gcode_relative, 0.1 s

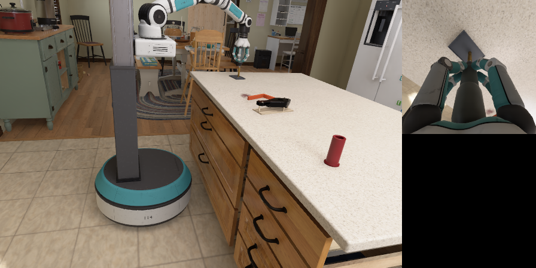R 701 321 890, 0 2 -100, 3 -100 -2, 24, tips 0 -19 146, 20 -6 146, 12 17 145, -12 17 146, -18 -5 145. Base. Camera -66 -1501 1184, 25 88 -41, 97 -24 6

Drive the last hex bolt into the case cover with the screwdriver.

G91 G1 X0.3 Y0.2 Z0.1 A-0.3 B-0.1 C8.2 S9.6
